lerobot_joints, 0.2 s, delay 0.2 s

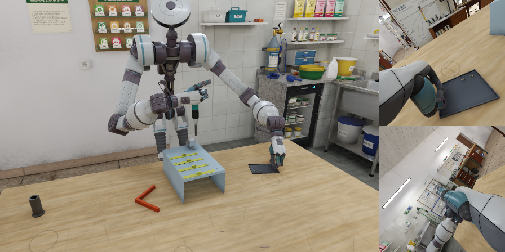R joints 39 24 -19 111 107 -60 36, 566 28 435, -55 84 4, 84 54 3, 0, tips 84 118 98, 32 50 83, 7 49 83. L joints 37 44 -27 85 50 -49 5, 745 373 16, 3 -10 -99, -98 20 -5, 0, tips 24 -50 133, 28 -66 135, 9 -55 81. Torso joints 531. Base. Camera 1755 -470 752, -88 30 -37, 33 94 -1
{"right_j1.pos": 38.9, "right_j2.pos": 24.1, "right_j3.pos": -19.3, "right_j4.pos": 110.6, "right_j5.pos": 107.4, "right_j6.pos": -60.0, "right_j7.pos": 35.8, "right_grip.pos": 0, "right_thumb_x.pos": 83.9, "right_thumb_y.pos": 117.6, "right_thumb_z.pos": 98.3, "right_index_x.pos": 31.9, "right_index_y.pos": 49.8, "right_index_z.pos": 82.8, "right_middle_x.pos": 6.9, "right_middle_y.pos": 49.3, "right_middle_z.pos": 83.5, "left_j1.pos": 37.1, "left_j2.pos": 43.6, "left_j3.pos": -27.0, "left_j4.pos": 84.8, "left_j5.pos": 50.1, "left_j6.pos": -49.0, "left_j7.pos": 4.9, "left_grip.pos": 0, "left_thumb_x.pos": 23.8, "left_thumb_y.pos": -50.1, "left_thumb_z.pos": 132.9, "left_index_x.pos": 27.7, "left_index_y.pos": -65.8, "left_index_z.pos": 135.1, "left_middle_x.pos": 8.6, "left_middle_y.pos": -54.7, "left_middle_z.pos": 81.1, "t1.pos": 530.5, "forward.pos": 0.0, "left.pos": 0.0, "turn_left.pos": 0.0}

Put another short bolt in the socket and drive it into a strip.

{"right_j1.pos": 41.6, "right_j2.pos": 22.0, "right_j3.pos": -21.7, "right_j4.pos": 108.4, "right_j5.pos": 105.1, "right_j6.pos": -59.1, "right_j7.pos": 36.3, "right_grip.pos": 0, "right_thumb_x.pos": 83.4, "right_thumb_y.pos": 117.9, "right_thumb_z.pos": 98.2, "right_index_x.pos": 31.9, "right_index_y.pos": 51.9, "right_index_z.pos": 75.9, "right_middle_x.pos": 7.6, "right_middle_y.pos": 52.0, "right_middle_z.pos": 76.2, "left_j1.pos": 38.1, "left_j2.pos": 44.9, "left_j3.pos": -25.3, "left_j4.pos": 86.5, "left_j5.pos": 56.3, "left_j6.pos": -52.2, "left_j7.pos": 4.8, "left_grip.pos": 0, "left_thumb_x.pos": 25.0, "left_thumb_y.pos": -53.0, "left_thumb_z.pos": 131.7, "left_index_x.pos": 28.0, "left_index_y.pos": -63.6, "left_index_z.pos": 134.0, "left_middle_x.pos": 8.5, "left_middle_y.pos": -54.7, "left_middle_z.pos": 81.0, "t1.pos": 530.7, "forward.pos": 0.1, "left.pos": 0.0, "turn_left.pos": 0.0}
